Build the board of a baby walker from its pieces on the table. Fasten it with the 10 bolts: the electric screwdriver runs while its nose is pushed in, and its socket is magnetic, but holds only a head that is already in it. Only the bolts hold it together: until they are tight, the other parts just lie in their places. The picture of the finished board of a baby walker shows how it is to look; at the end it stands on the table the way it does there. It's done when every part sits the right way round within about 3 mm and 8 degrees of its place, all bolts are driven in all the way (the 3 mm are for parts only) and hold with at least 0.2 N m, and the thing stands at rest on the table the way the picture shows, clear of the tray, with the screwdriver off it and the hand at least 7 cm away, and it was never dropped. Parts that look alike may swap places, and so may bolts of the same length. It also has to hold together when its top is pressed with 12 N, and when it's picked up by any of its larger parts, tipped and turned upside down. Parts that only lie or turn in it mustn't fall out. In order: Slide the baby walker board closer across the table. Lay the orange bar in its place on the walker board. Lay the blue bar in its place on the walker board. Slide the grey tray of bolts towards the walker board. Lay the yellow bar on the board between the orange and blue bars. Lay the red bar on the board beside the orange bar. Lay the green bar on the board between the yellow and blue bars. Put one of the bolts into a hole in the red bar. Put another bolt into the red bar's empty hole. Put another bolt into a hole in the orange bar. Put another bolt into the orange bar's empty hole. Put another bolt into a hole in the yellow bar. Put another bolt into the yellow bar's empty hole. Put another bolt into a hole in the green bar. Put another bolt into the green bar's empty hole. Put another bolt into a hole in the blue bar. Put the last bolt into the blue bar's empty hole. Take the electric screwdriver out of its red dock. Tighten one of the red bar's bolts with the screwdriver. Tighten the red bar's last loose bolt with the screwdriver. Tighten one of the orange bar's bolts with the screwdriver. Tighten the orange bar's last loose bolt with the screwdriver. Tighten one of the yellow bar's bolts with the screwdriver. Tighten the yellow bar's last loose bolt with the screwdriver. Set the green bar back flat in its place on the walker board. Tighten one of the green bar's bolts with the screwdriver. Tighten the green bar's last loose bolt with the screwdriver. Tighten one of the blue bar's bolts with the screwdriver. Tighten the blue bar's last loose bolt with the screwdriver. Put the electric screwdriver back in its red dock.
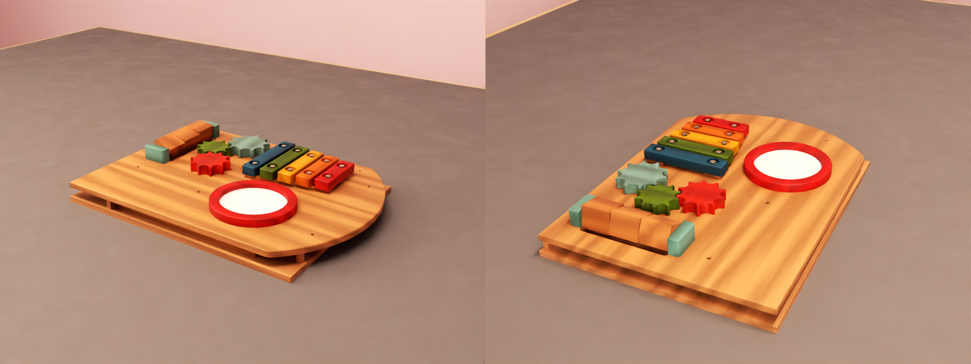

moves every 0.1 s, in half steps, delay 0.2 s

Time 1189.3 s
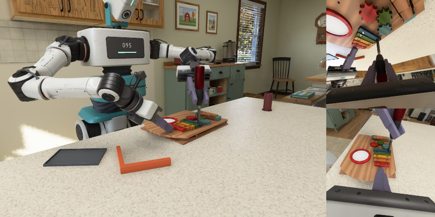C514 R504561420559564548564499423000e393519412 L532539427508558419600499509029e562500548

L498512499
hold
hold
hold
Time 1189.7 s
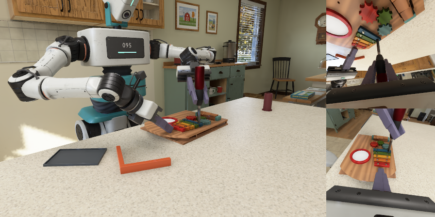C514 R504561420559564548564499423000e393519412 L532539427508558419600499509029e562500548

hold
hold
hold
hold
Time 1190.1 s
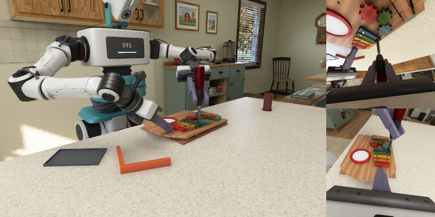C514 R504561420559564548564499423000e393519412 L532539427508558419600499509029e562500548

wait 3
L500506500
L500496500
L499484502
L496472505
L485464514
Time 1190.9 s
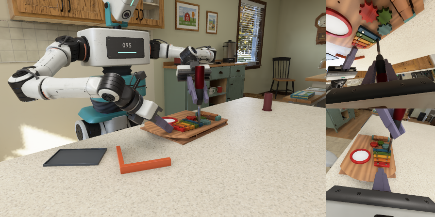C514 R504561420559564548564499423000e393519411 L532538427508558419600499509029e562500548

L471480530
L463496536
L464500538
L471502530
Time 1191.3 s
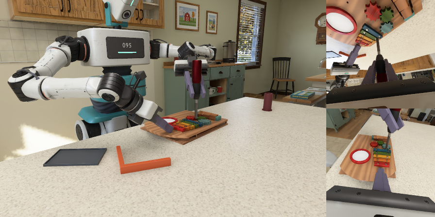C514 R504561420559564548564499423000e393519412 L526534433508558419600499509029e562498550

L479502521
L487502512
L495500506
hold
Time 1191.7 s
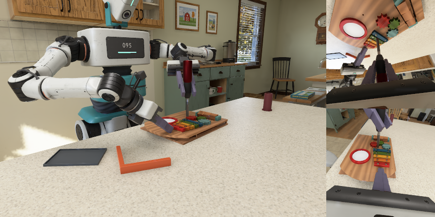C514 R504561420559564548564499423000e393519412 L521534438508558419600499509029e563499551

hold
hold
hold
hold
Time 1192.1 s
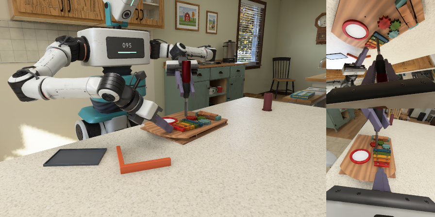C514 R504561420559564548564499423000e393519412 L521534438508558419600499509029e563499551

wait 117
L502504501
L503508503
L503510503
L500506503
L499504502
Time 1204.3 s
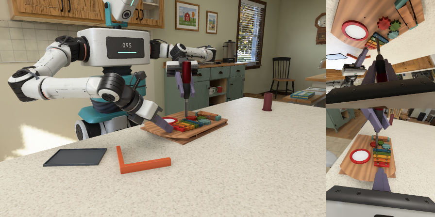C514 R504561420559564548564499423000e393519412 L522535438508558419600499509029e563500552

L499504502
hold
L500504500
L498504499
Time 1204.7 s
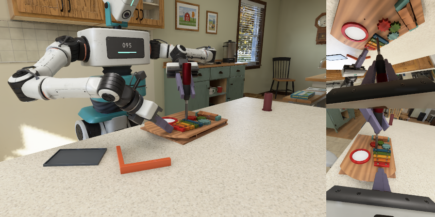C514 R504561420559564548564499423000e393519412 L521536439508558419600499509029e563500552

hold
L497506497
L496508499
L497510500
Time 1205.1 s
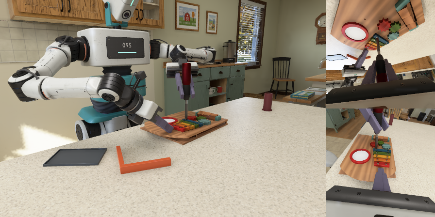C514 R504561420559564548564499423000e393519412 L521536438508558419600499509029e562500552

hold
L500510500
L500510500
hold
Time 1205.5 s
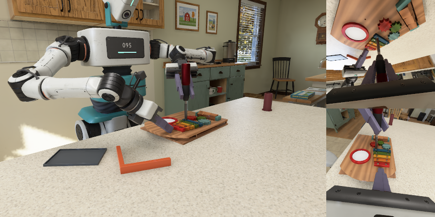C514 R504561420559564548564499423000e393519412 L521537438508558419600499509029e562501552

L503510500
hold
hold
L500508500
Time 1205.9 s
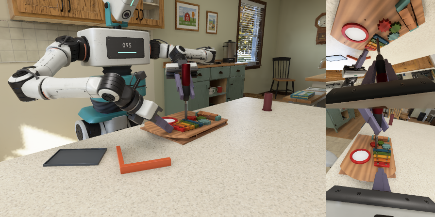C514 R504561420559564548564499423000e393519412 L521537438508558419600498509029e562501552

hold
hold
L500510500
hold
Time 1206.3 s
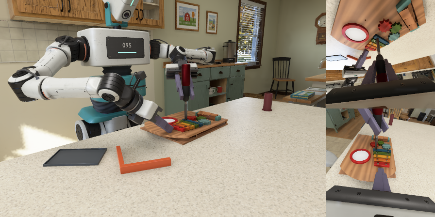C514 R504561420559564548564499423000e393519412 L521537438508558419600499509029e562501552

L501510498
hold
hold
hold
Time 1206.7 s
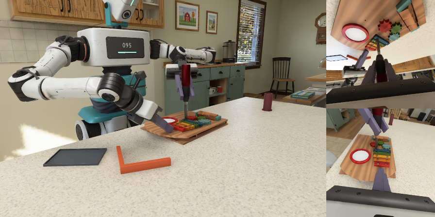C514 R504561420559564548564499423000e393519412 L521538438508558419600499509029e562501552

L501508498
hold
hold
hold
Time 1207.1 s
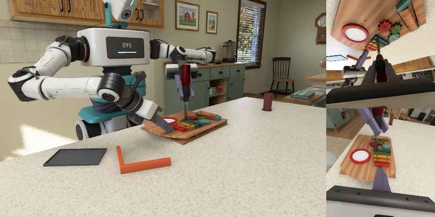C514 R504561420559564548564499423000e393519412 L521538438508558419600499509029e562501552

hold
hold
hold
hold
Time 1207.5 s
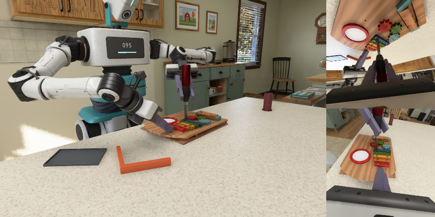C514 R504561420559564548564499423000e393519412 L521538438508558419600499509029e562501552

hold
hold
hold
L501508498
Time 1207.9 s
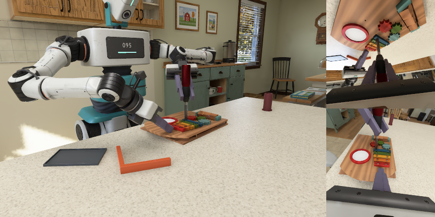C514 R504561420559564548564499423000e393519412 L521538438508558419600499509029e562501552

L501510498
hold
L501510498
hold
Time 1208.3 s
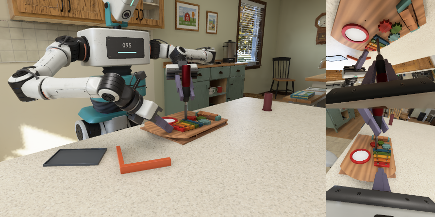C514 R504561420559564548564499423000e393519412 L521538438508558419600499509029e562501552

hold
hold
L500510500
hold
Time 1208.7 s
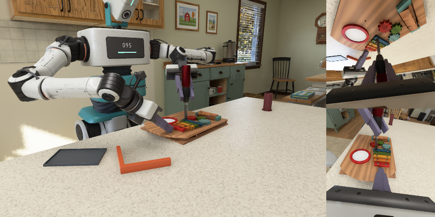C514 R504561420559564548564499423000e393519412 L521538438508558419600499509029e562501552

hold
hold
L503508500
hold
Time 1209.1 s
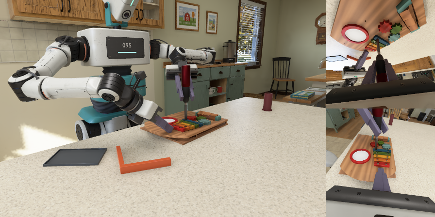C514 R504561420559564548564499423000e393519412 L521538438508558419600499509029e562502552

L501510498
hold
hold
hold
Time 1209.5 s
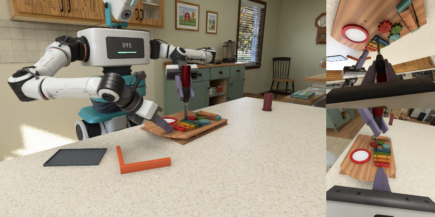C514 R504561420559564548564499423000e393519412 L521539438508558419600499509029e562502552

hold
hold
hold
L500510500
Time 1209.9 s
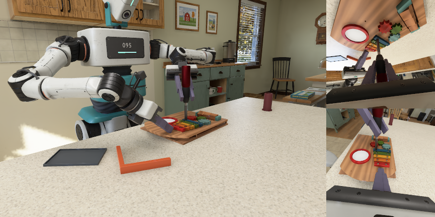C514 R504561420559564548564499423000e393519412 L521539438508558419600499509029e562502552

hold
hold
hold
L500510500
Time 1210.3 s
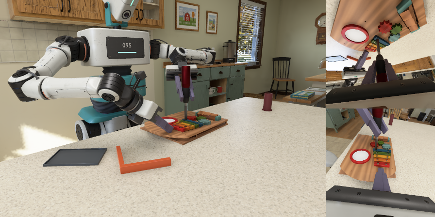C514 R504561420559564548564499423000e393519412 L521539438509558419600499510029e562502552

hold
hold
hold
hold
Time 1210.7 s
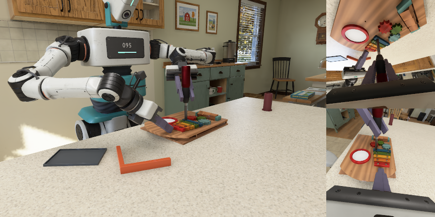C514 R504561420559564548564499423000e393519412 L521539438508558419600499509029e562502552

hold
hold
hold
hold
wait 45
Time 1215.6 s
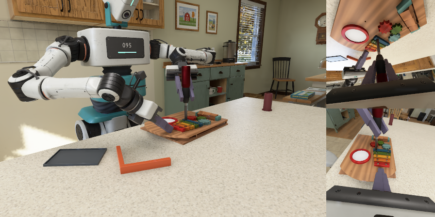C514 R504561420559564548564499423000e393519412 L521539438508558419600499509029e562502552

hold
hold
hold
hold
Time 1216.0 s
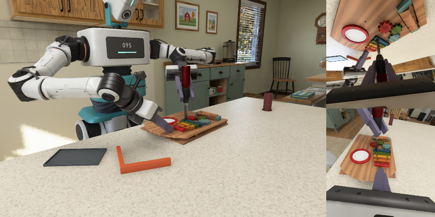C514 R504561420559564548564499423000e393519412 L521539438508558419600499509029e562502552

hold
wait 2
L500508500
L500498500
L502486501
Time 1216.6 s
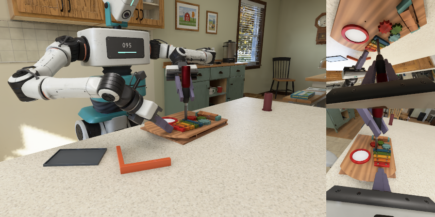C514 R504561420559564548564499423000e393519412 L521539438508558419600499509029e562502552

L502478501
L502464501
L500468500
L500478497
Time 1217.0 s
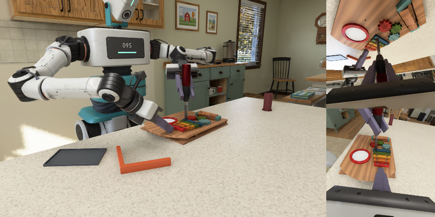C514 R504561420559564548564499423000e393519412 L521534439508559419600499509029e563499552

hold
hold
hold
hold
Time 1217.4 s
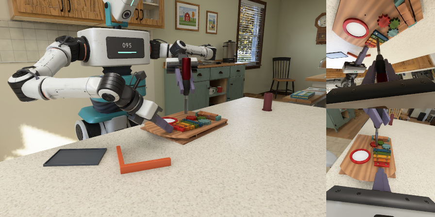C514 R504561420559564548564499423000e393519412 L521532438508559419600499509029e563498551

hold
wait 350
L500496500
L500486500
L500476500e501480498
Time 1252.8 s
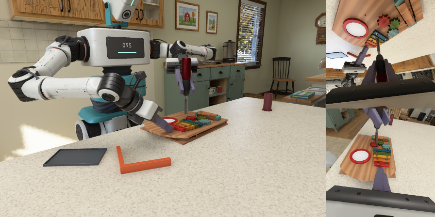C514 R504561420559564548564499423000e393519412 L521531438508559419600499509029e563498551

L500470500
L502466501
L506458502
L521458510502494501500
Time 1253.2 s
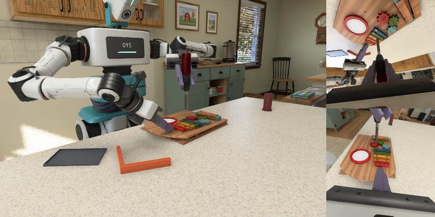C514 R504561420559564548564499423000e393519412 L521525438508559419600499509029e563494551

L554476529506486502500
R500502500 L584494547510480504500
R500492500 L597500556512476505500
R497474497497498500500 L597500556510474504500
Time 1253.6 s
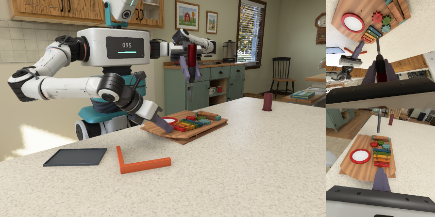C514 R504561420559564548564499423000e393519412 L532520444514562423598500518029e564490559

R488446495490496499500 L596498555509472502500
R473434492479488497514 L593498555507472504500
R451442486461476495511 L593498555506472502500e493490550
R433456479446464495520 L593498555506472500500
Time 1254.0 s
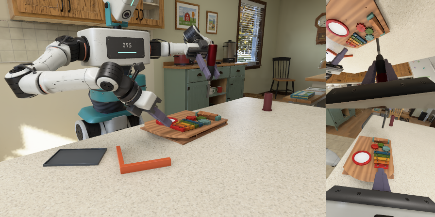C514 R501552419558568545567492426000e391514410 L553520457527568431593502538029e563488572

R428464476442458497500 L593496555506472500500
R426470475443456501516 L593496555506472500500
R426470475445454502500 L596496557504472498500
R425468474445452505523 L597494559501472498500
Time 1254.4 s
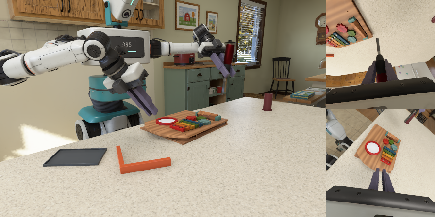C514 R486543414548583529584465458015e382505408 L574520469540570441583500556029e562487581

R422466474447450509500 L595494559500472497500
R420464476450450512508 L593494558501472496500
R419462477451448516500 L593496558500472494500
R421462478454448519508 L594496556497472495500
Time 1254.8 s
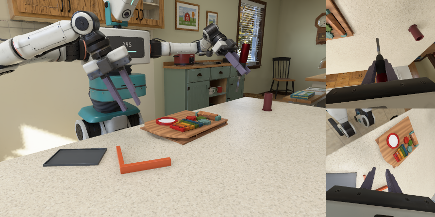C514 R467534408535593505592464514046e374497409 L598519483554570453567498574029e560488588

R428466479459450520500 L597494556497474495500
R435470480463454521505 L597492556497474495500
R445474484472462520500 L597490556495472493500
R458480487480472517500 L594488556495474490500
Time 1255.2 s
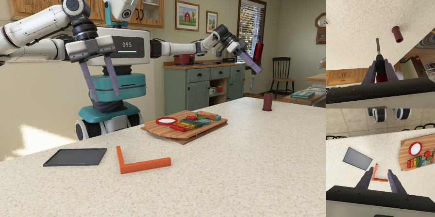C514 R453528404524596488585485551059e368492411 L616518494563567462553498585029e558489592

R471488491487482512500 L583490548495478490500
R483494495492490506500 L566494540494482492500e499496504
L546504530495486493500
R498500499500500500504 L530514521498492496500
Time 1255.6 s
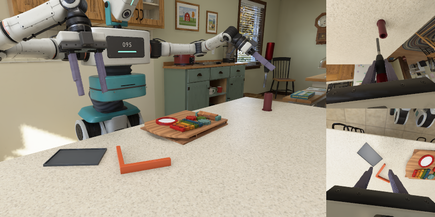C514 R446524402518596480576499564059e366490412 L636517506574561472536499593029e558489593

R500502500 L515524510500496497500
L506526505
L500528503
R500500500500500500497 L499528502
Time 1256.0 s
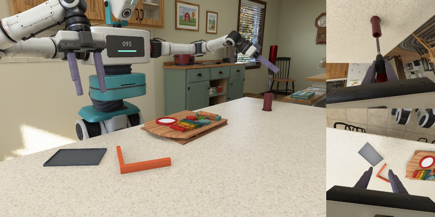C514 R446525402518596480577499564063e365490412 L639523508576560474533499594029e557490594

L497530500
L498532499
L500540500
L502548501
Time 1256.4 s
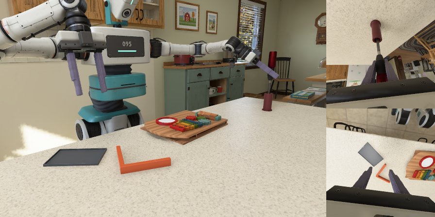C514 R446525402518596480577499564060e365490412 L639530508576560474533499594029e557491594

L499552502
L497550500
L498540499
L500530500
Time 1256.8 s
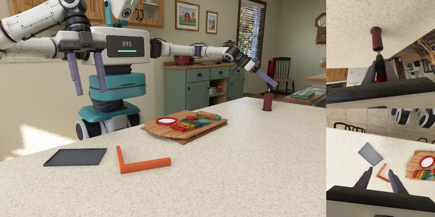C514 R446525402518596480577499564060e365490412 L639540508576560474534499594029e557493594

L498522499
L498514499
L498506499
hold
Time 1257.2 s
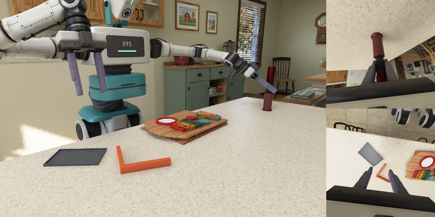C514 R446525402518596480577499564060e365490412 L639546508576560474533499594029e557495594

hold
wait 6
L500500500500498500523
hold
L500500500500500500500
